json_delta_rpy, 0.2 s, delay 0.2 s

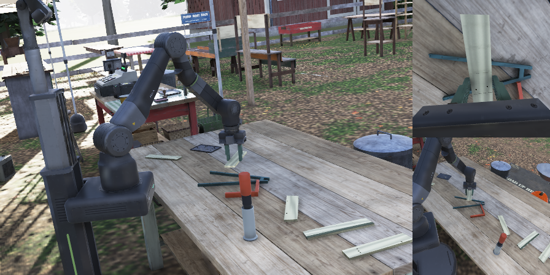R 513 260 97, 0 0 -100, 93 -36 0, 44. Base. Camera 457 -1640 740, -3 96 -27, 99 0 -11

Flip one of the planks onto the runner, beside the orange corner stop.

{"arm": {"grip": 0.38}, "base": {"forward": 8.1, "left": -18.7, "turn_left": 0.0}}
